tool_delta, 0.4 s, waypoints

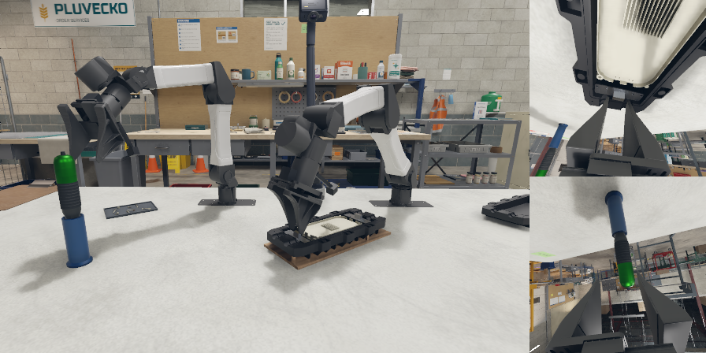R -394 99 630, -14 56 -82, 99 2 -16, 60. L 75 254 607, -36 90 -25, 57 0 -82, 29. Camera 312, 0 22 98, 100 0 0

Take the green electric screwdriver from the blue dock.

R506507547497502501500 L482499471501499500500
